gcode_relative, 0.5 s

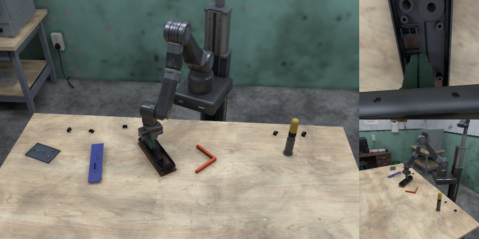R 560 -31 54, 2 -1 -100, -84 55 -2, 1. Base. Camera 1696 740 1344, -68 -37 -64, -46 89 -2

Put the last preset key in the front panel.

G91 G1 X0.0 Y0.6 Z-3.3 A0.0 B0.0 C0.0 S14.6
